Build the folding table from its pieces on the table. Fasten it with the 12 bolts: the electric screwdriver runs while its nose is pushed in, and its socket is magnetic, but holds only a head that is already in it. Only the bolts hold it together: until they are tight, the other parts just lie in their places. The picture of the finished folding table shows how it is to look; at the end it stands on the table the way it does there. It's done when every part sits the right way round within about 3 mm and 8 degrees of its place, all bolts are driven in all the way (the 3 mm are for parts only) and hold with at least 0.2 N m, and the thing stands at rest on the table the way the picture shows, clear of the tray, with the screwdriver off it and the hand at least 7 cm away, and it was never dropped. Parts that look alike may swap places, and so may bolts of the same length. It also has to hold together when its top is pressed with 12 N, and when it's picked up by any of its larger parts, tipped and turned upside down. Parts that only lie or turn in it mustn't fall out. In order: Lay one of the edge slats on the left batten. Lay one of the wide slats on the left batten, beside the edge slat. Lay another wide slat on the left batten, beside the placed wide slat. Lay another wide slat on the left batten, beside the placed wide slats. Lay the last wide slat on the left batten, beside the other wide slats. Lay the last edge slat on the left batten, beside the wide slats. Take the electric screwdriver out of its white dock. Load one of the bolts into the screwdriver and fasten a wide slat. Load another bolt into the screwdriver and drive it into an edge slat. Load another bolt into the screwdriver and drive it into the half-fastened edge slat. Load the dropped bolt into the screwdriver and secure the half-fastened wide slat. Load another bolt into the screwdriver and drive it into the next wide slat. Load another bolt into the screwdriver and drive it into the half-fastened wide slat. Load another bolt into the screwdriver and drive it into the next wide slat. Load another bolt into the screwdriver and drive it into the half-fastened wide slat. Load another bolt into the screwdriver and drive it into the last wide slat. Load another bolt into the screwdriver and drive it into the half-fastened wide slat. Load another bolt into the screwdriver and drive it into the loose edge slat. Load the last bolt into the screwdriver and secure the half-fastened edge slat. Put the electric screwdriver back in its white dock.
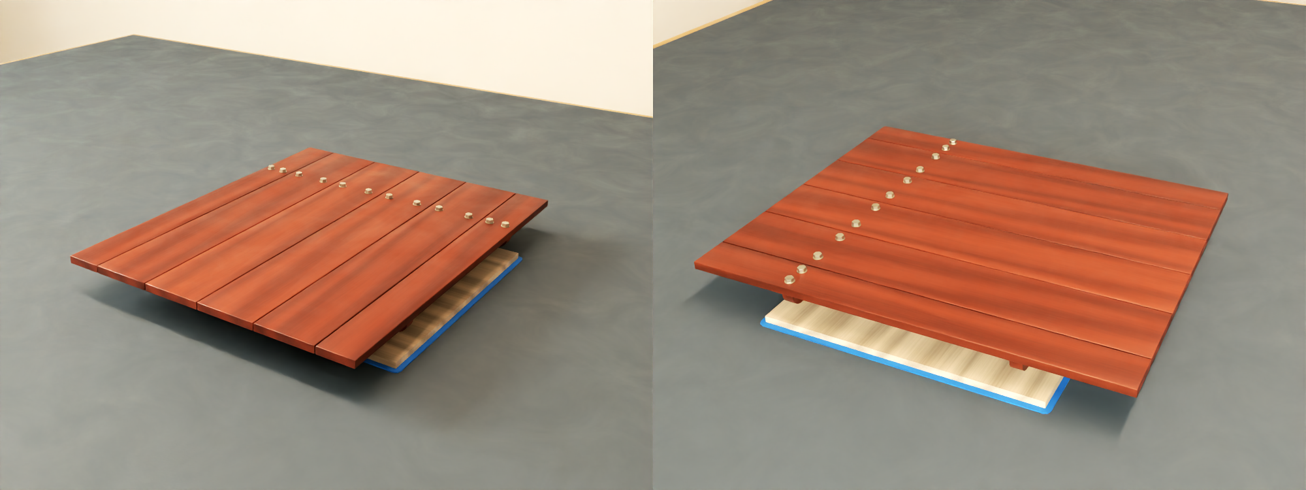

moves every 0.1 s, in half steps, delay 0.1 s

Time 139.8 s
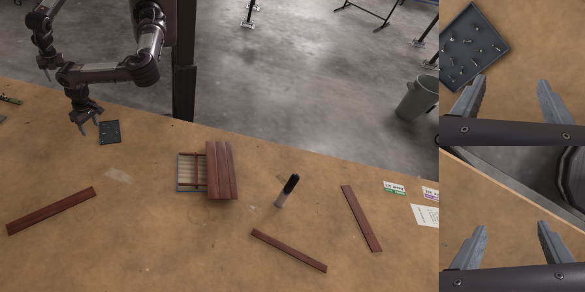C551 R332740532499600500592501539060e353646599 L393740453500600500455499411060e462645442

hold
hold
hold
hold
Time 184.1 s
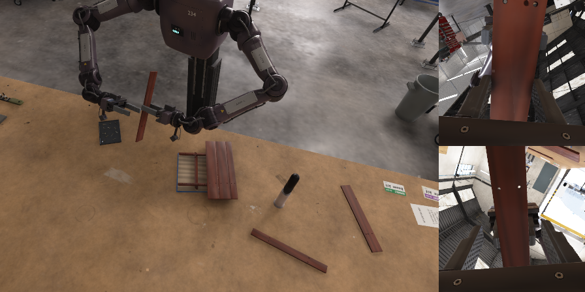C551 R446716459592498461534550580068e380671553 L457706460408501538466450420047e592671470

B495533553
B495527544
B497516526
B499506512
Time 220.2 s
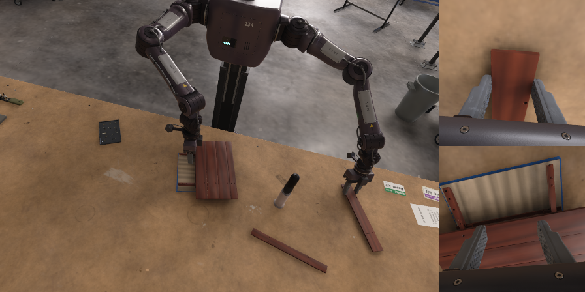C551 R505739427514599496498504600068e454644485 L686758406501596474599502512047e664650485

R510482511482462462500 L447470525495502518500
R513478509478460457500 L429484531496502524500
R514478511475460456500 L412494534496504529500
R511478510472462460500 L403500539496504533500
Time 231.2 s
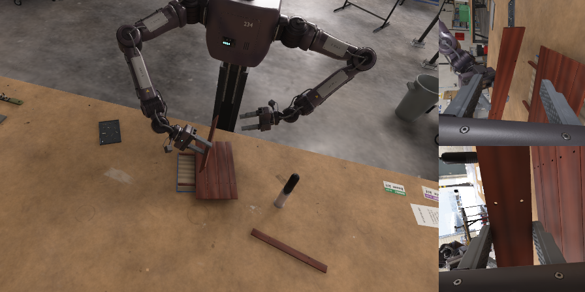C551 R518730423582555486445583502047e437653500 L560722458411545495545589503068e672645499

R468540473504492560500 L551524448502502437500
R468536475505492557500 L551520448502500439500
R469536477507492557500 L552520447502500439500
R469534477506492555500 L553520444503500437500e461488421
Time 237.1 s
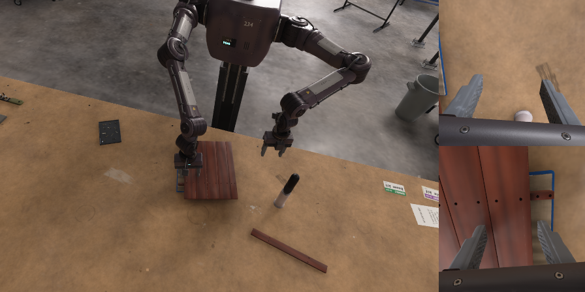C551 R504753412509600501400509499060e479648476 L590732429500600500600500504068e648637466

R492468517504548503500
R490470522504568505500
R490474527504586505500
R487478528505598506500
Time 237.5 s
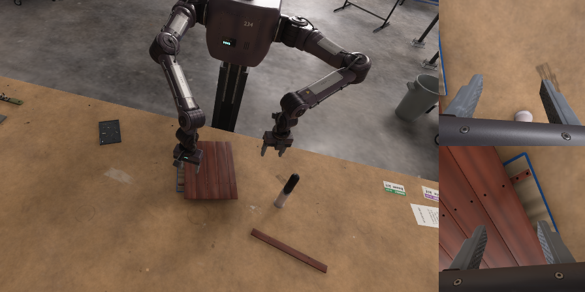C551 R502746415506600500412506547060e470646478 L590732429500600500600500504068e648637466

R487480528505598506500
R490478527503594505500
R490480522500586504500e481498507
R490484520502576504500
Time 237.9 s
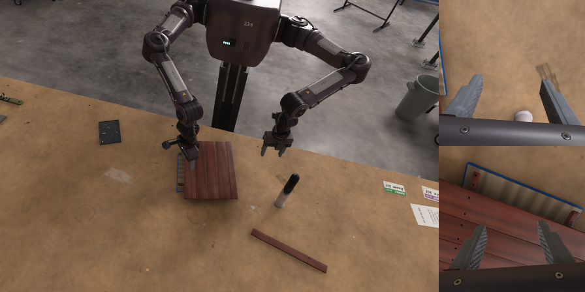C551 R500742421501600499472501596060e463647481 L590732429500600500600500504068e648637466

R492486515501556502500e496490500
R496492511501534502500e503484496
R499494507501516502500 Le496502497
hold
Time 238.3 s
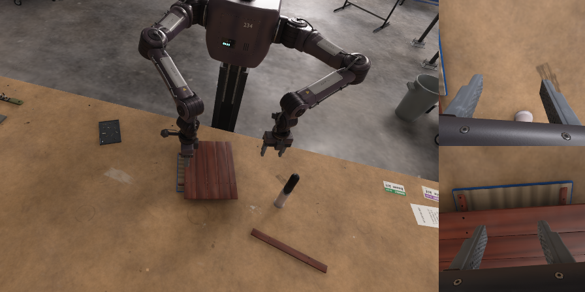C551 R499740422500600500495500600060e462644481 L590732429500600500600500504068e648638467

hold
R497502504
hold
hold
hold
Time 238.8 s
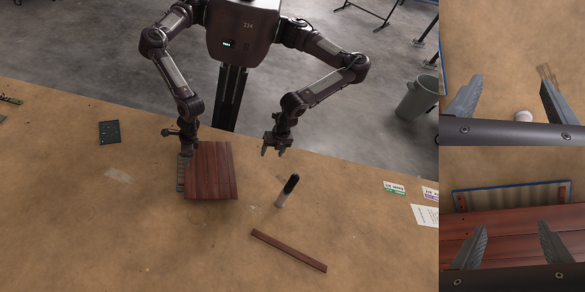C551 R499740422500600500494500600060e462644481 L590732429500600500600500504068e648637466

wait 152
L502498504500498500491
L514498502500492500500
L529498502500486500500
L550498503500476500500
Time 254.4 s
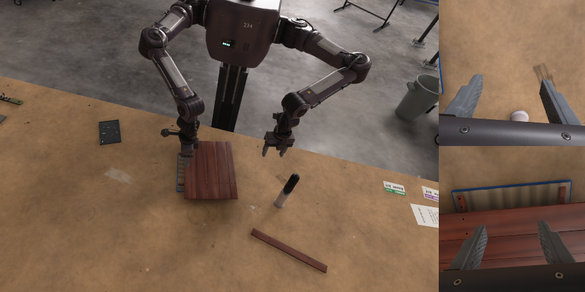C551 R499740422500600500494500600060e462644481 L594732429500600500599500513059e651638468

L568498504498466501500
L585498502498458501500
L598498503500452500500
L601496503501450497500
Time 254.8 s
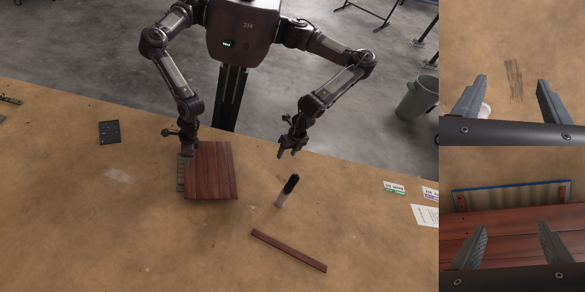C551 R499740422500600500494500600060e462644481 L615731429500600499589500545059e661639480

L599494504499452498500
L596494506500454500500
L596496506500454500500
L597496505500452500500
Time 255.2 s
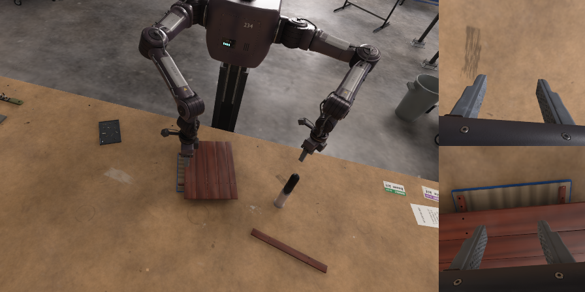C551 R499740422500600500494500600060e462644481 L637731430500600499567500574059e669641492

L599494504500452500500
L598494503499450498500
L598496503499450498500
L601496503500450500500
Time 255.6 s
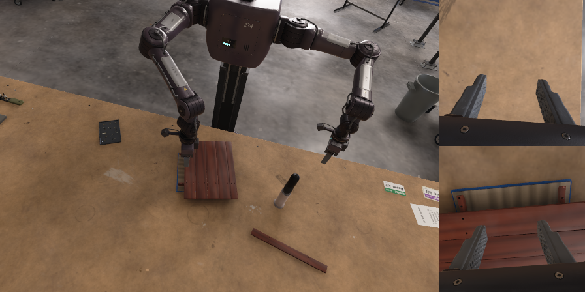C551 R499740422500600500494500600060e462644481 L660730430500600500534500594059e672641500

L599496504500452500500
L596496506499454498500
L588496505501454497500
L590494504500452500500
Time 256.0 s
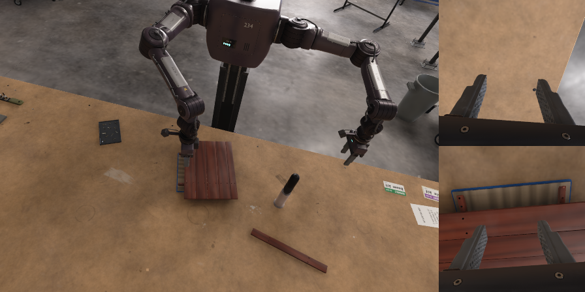C551 R499740422500600500494500600060e462644481 L679730431500600500502500600059e673642502

L596494502499452498500
L599494504499450498500
L597494503499452498500e483494455
L588496503499458498500
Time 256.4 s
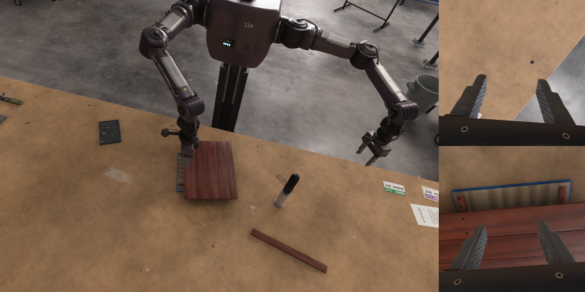C551 R499740422500600500494500600060e462644481 L703729431500600500461500592059e671641497

L572498504499464498500
L551498505500474500500
L530496503499484498500e475506456
Re502506499 L513496505
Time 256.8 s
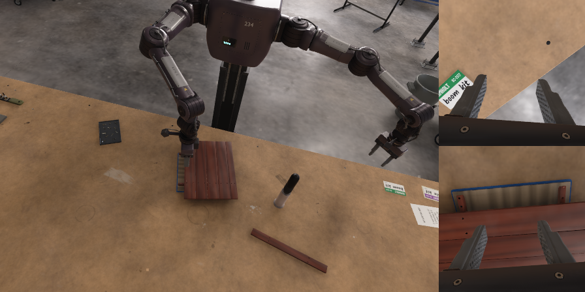C551 R499740422500600500494500600060e462643481 L714729431501600500445500584059e666642487

hold
hold
L495496504500500500500
hold
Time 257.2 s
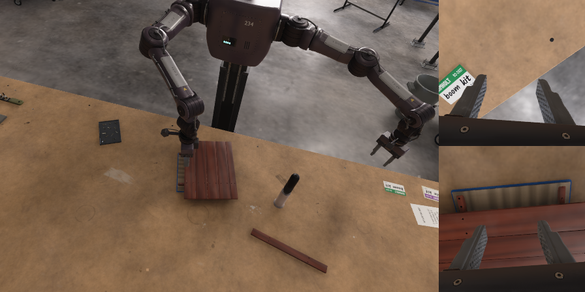C551 R499740422500600500494500600060e462644481 L714729431501600500445500584059e666642486

L496498502
hold
hold
hold
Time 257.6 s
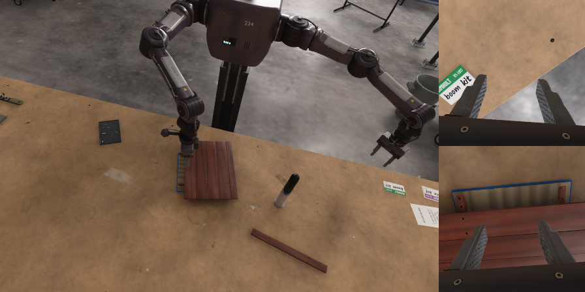C551 R499740422500600500494500600060e462644481 L714729431501600500445500584059e665642486

B500501498
B499509486
B498520468
B498530453
L502502504 B498534447
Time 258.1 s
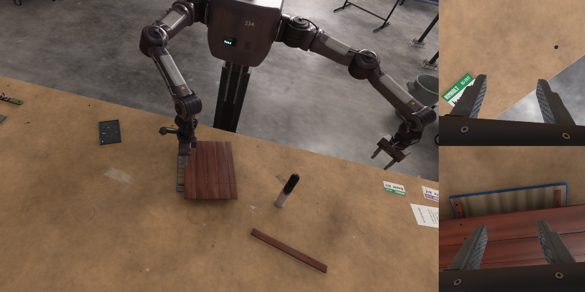C551 R495740426500600500503500600060e464644488 L710729416501600500453501588059e666643474

B498532449
B499525460
B499514477
B499507489
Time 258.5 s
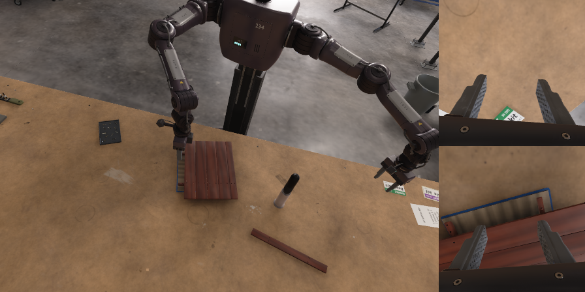C551 R492740431499600500515500599060e467644497 L704730396501600500464500593059e667642459

B497510482
B494520465
B491529451
B491533447
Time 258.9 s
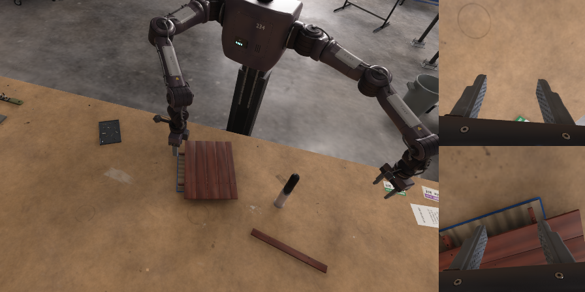C551 R488740438500600500523500597060e471644506 L696728385501600500471501596059e666642449

B492530452
B494521464
B497510482
B497506488
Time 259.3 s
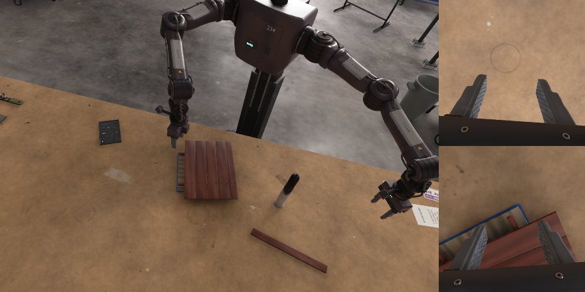C551 R487740446499600500535500593060e476644515 L687730366501600500484500599059e664642437

B493512477
B488521459
B485528448
B485530447
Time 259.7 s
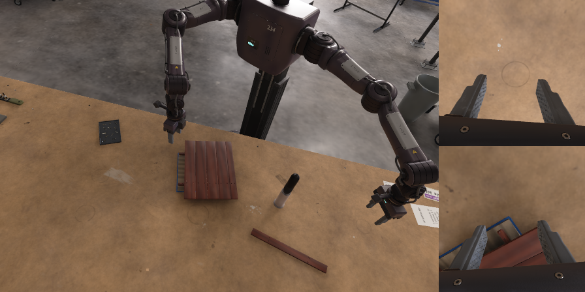C551 R484740456500600500544500590060e483644526 L676728358501600500493501600059e660642427

B487526454
B491517469
B496507486
B495506486
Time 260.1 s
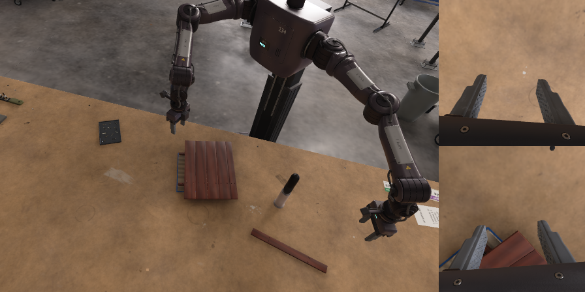C551 R486740466499600500554500584060e490644535 L665730346501600500505500600059e657642419

B488513471
B481522455
B478526448
B479526450
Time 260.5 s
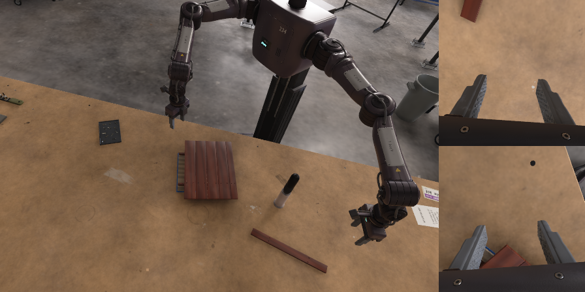C551 R488740480500600500564500577060e501643548 L651729339500600499518500598059e653642412

B483521460
B491512477
B496505488
B492506481
